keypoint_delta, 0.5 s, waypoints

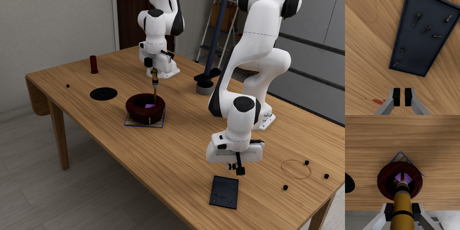R -64 631 1377, -1 100 -1, 66 0 -75, 30. L 245 789 908, -1 100 5, -100 0 -6, 7. Camera 859, 1 53 85, 100 -3 0

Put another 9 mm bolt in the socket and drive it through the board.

R500500497519500480480500524 L500500500495500500504500500
